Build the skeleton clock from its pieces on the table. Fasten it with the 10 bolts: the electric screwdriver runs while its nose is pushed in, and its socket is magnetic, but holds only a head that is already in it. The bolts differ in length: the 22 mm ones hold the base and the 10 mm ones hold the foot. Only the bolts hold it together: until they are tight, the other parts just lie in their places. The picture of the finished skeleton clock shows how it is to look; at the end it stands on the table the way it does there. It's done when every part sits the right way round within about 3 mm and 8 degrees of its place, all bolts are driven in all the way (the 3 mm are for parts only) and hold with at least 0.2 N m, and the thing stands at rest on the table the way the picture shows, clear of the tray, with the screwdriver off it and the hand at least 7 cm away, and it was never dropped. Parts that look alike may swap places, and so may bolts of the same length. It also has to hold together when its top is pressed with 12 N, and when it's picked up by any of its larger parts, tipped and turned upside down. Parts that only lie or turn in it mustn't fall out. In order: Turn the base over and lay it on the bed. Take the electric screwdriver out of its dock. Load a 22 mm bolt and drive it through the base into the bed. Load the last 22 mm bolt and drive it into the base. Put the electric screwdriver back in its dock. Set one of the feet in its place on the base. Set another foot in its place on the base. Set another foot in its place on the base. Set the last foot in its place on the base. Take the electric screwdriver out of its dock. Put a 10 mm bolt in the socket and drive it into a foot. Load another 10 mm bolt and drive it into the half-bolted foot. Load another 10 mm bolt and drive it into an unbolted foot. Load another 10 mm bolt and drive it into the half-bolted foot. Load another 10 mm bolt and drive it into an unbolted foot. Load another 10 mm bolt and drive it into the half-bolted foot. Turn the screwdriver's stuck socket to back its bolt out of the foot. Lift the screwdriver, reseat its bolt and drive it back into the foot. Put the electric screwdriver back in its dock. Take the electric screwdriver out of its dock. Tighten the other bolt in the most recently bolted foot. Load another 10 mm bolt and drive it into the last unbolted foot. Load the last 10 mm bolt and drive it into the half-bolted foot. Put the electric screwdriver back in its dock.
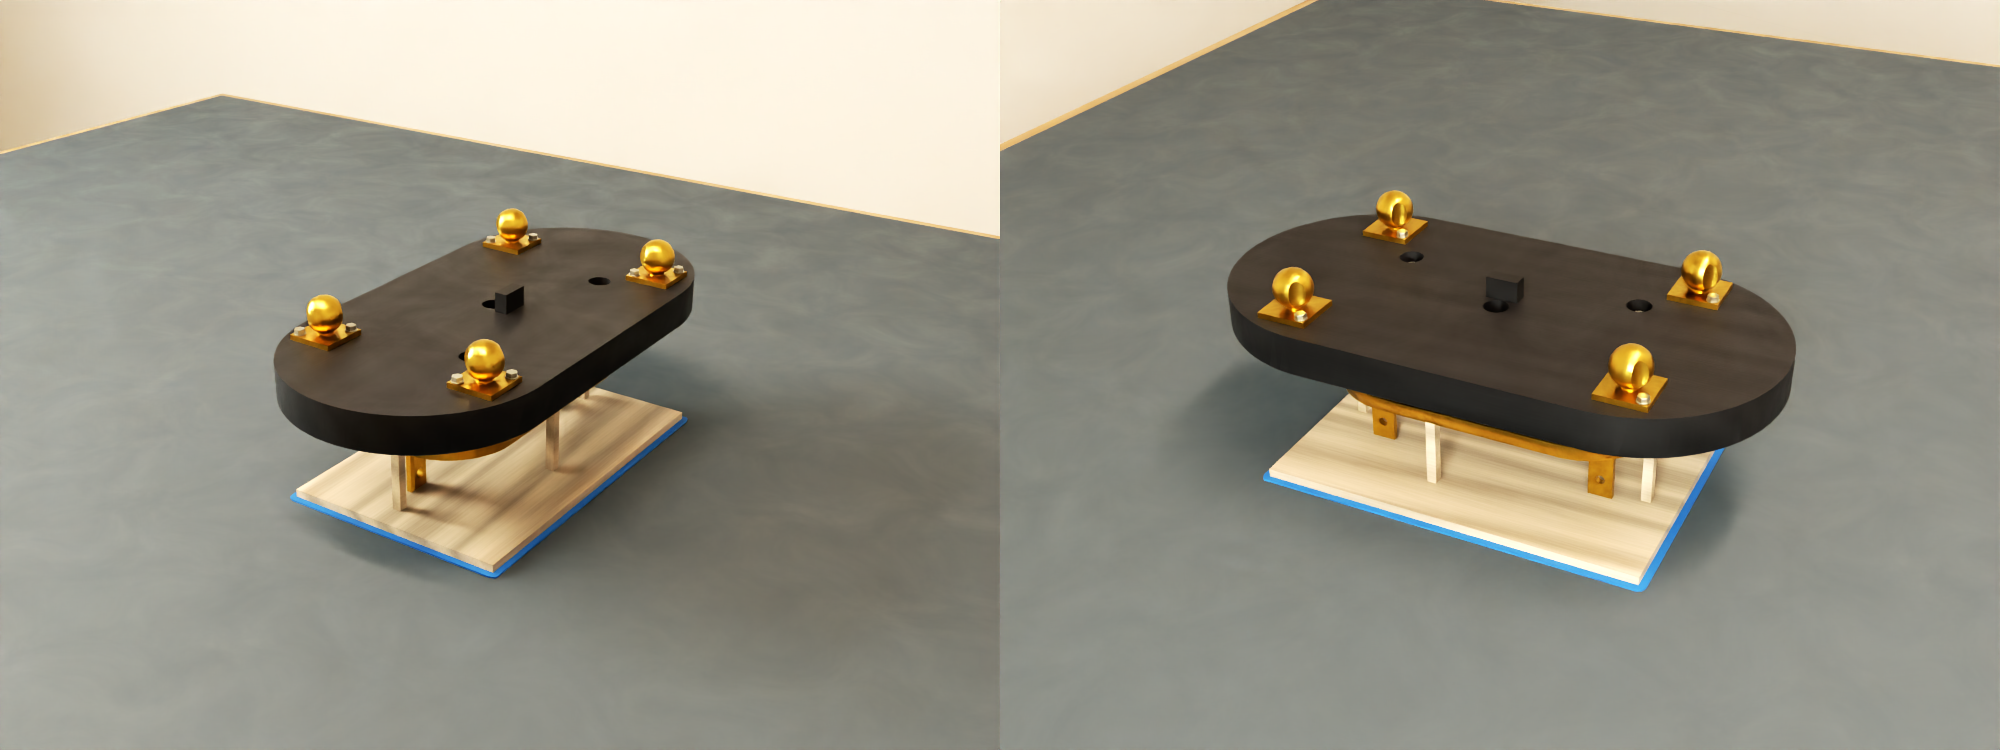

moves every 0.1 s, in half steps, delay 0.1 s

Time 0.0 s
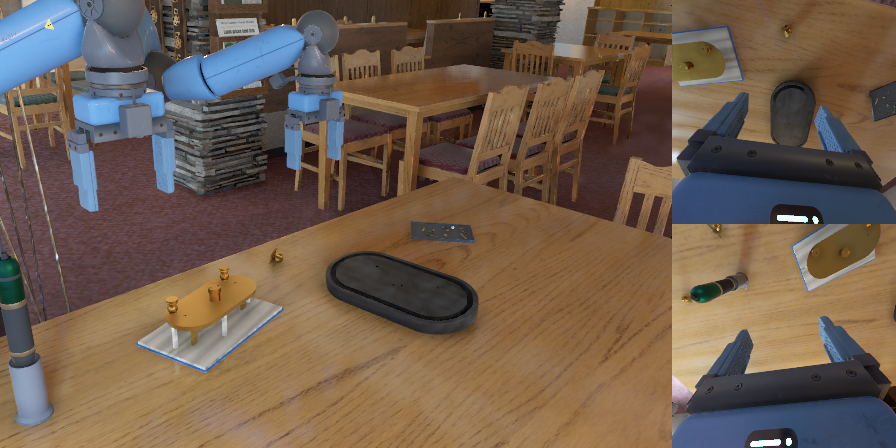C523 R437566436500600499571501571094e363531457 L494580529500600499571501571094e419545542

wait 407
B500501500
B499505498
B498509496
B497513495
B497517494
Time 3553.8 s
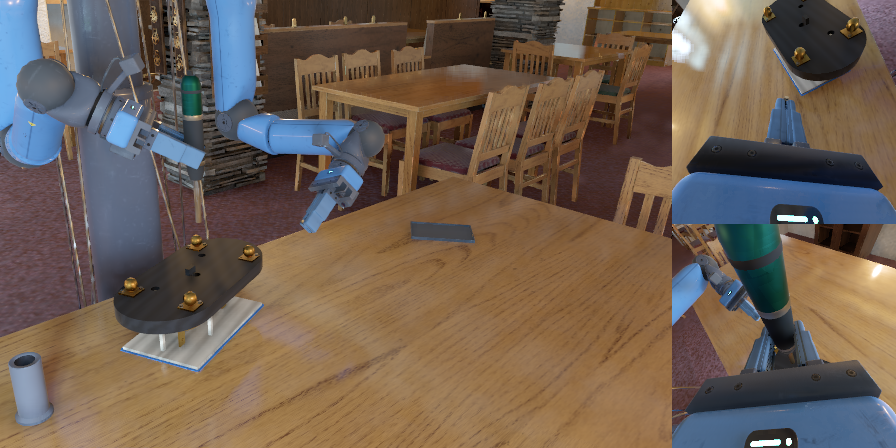C523 R451565479587546515518500402030e361574530 L489606511451554431441537571002e449574591

L416478438492492540500
L418480438494494541500
L421478433494494541500
L426480437496494539500
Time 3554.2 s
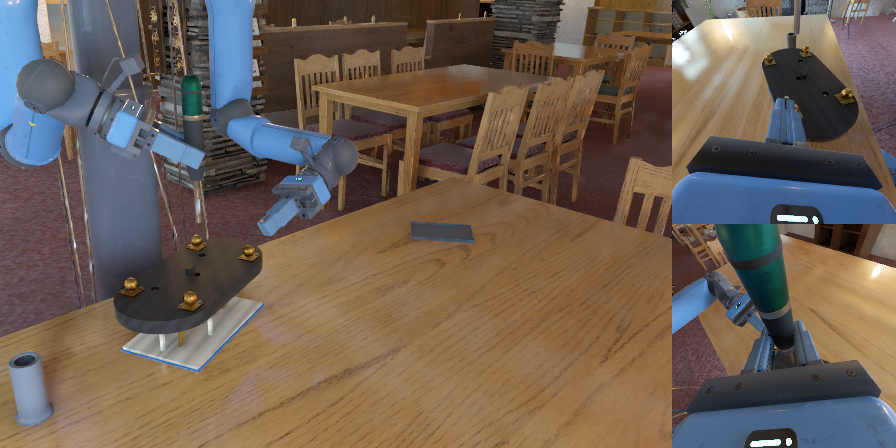C523 R451565479587546515517500402030e361574530 L471602497442534426428520566002e446574594

L431482446497496535500
L442486454496498527500
L455490460498498516500
L465494469499498508500
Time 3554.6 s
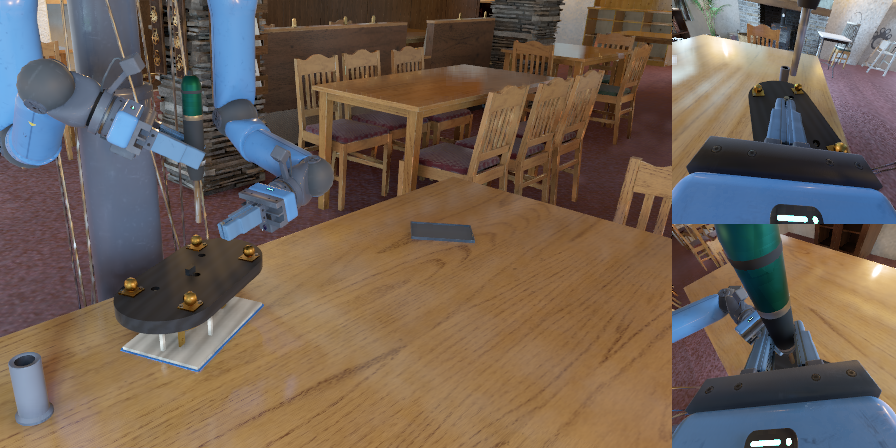C523 R451565479587546515517500402030e361574530 L456598485437517424424502564002e448574594

L472498474
L481500481
hold
hold
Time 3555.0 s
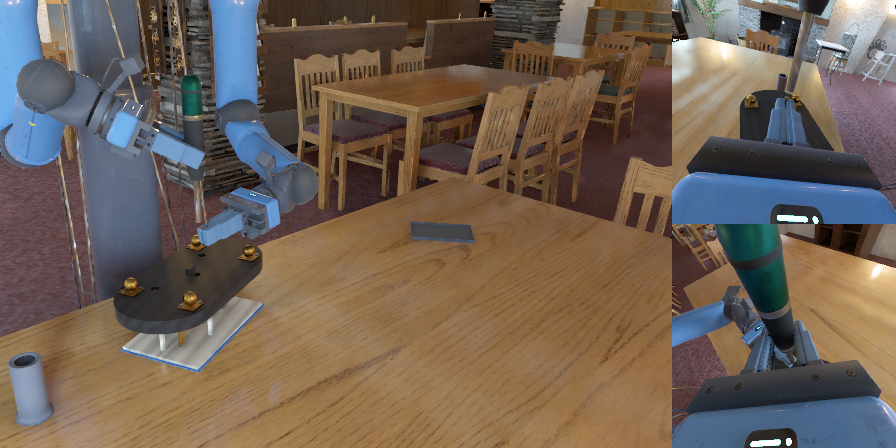C523 R451565479587546515517500402030e361574530 L450598479437515424423500564002e449574592

L500496502
L498498500
L498500500
L500498500
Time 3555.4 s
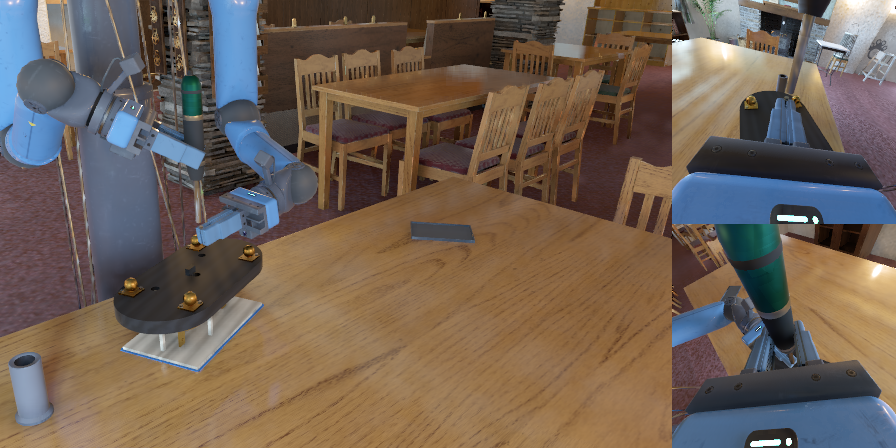C523 R451565479587546515518500402030e361574530 L450597479437515424423500564002e449574592

hold
hold
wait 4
L500500500500500502500
hold
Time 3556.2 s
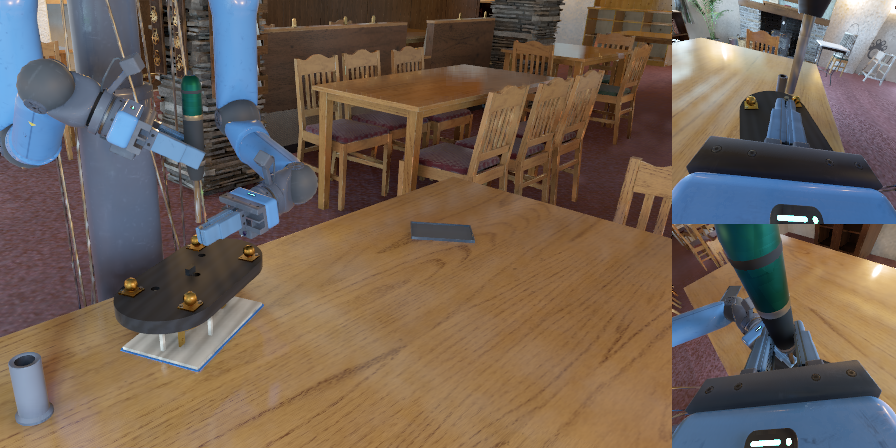C523 R451565479587546515518500402030e361574530 L450597479437515424423500564002e449574592

hold
hold
L498500502
hold
hold
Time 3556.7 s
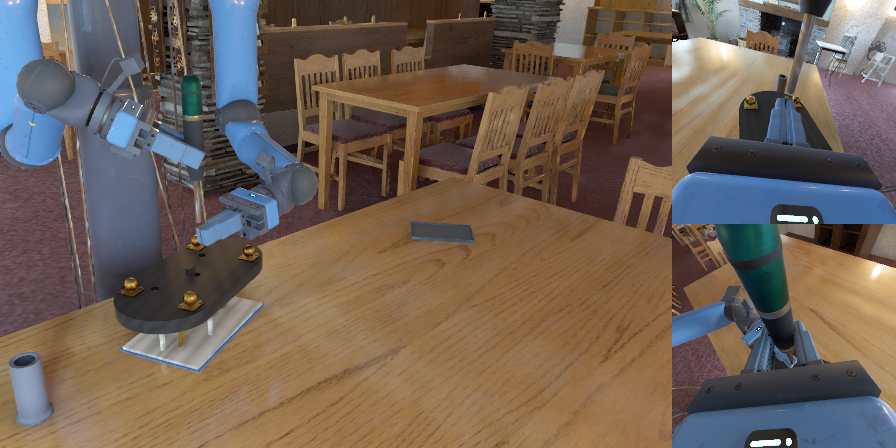C523 R451565479587546515518500402030e361574530 L450597479437514424423499564002e449574592

L500498500
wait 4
R500500500
R502502500
R504504499
R504504499
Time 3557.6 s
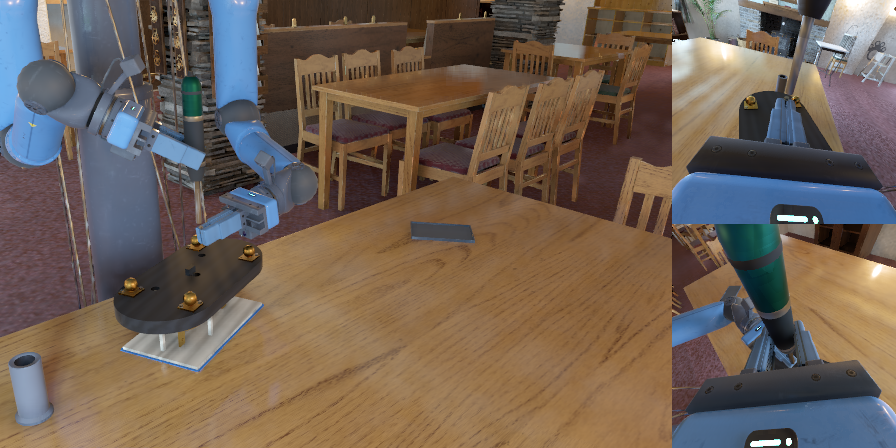C523 R451565479587546515517500402030e361574530 L450597479437514424423499564002e449574592

R502504500
R500504500
R500502500
R500502500
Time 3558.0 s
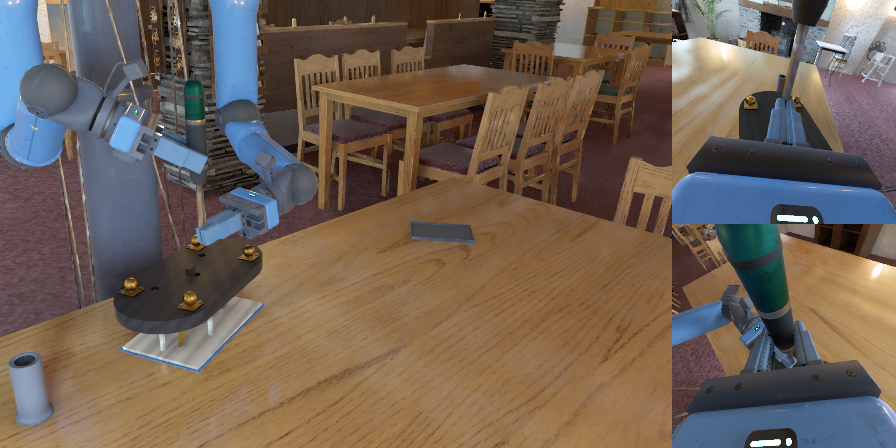C523 R452566479587546516518500402030e361574530 L450597479437514424423499564002e449574592

hold
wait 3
L500498500498500500500
hold
hold
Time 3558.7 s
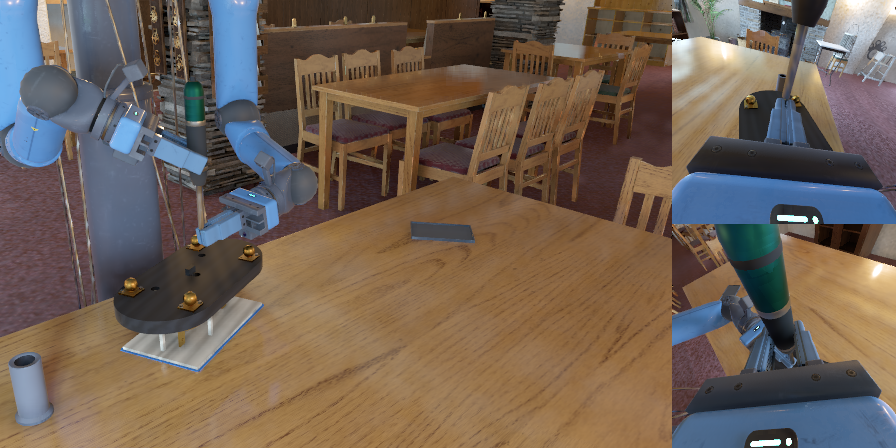C523 R452567479587546516518500402030e361574530 L450598479437514424423499564002e449574592

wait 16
R500496500
R500494500
R498494500
hold
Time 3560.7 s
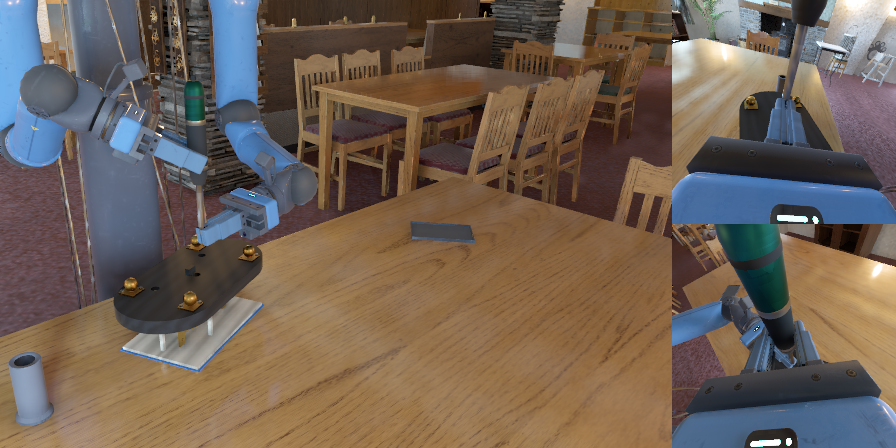C523 R452566479587546515517500402030e361574530 L450597479437514424423499564002e449574592

hold
R498500502
R498502502
R500502500
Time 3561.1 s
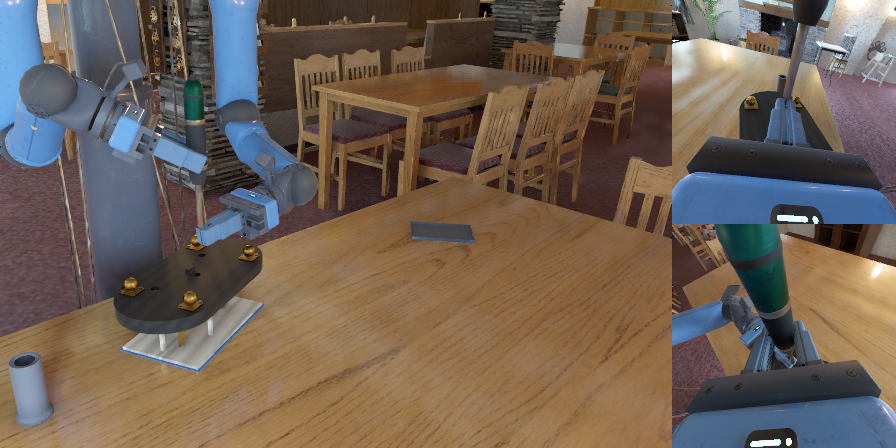C523 R452566479587546515518500402030e361574530 L450597479437514424423499564002e449574592

hold
hold
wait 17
R498500500
R498502500
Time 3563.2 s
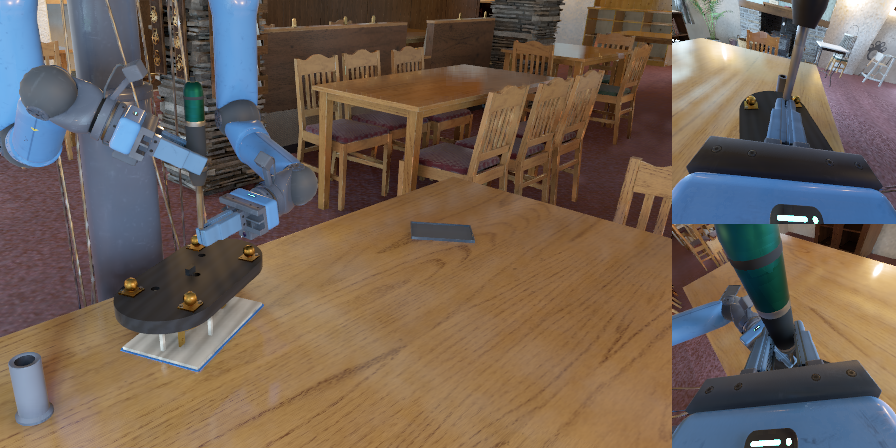C523 R452567479587546516518500402030e361574530 L450597479437514424423499564002e449574592

R498504502
R500506502
R500508502
R500508502 L500494500
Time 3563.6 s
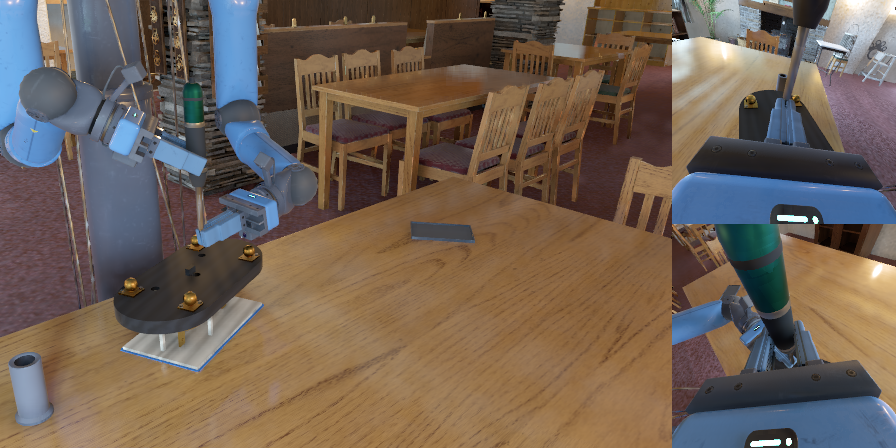C523 R452567479588546515517500402030e361574531 L450598479437515424423499564002e449574592

R500508502
hold
hold
hold
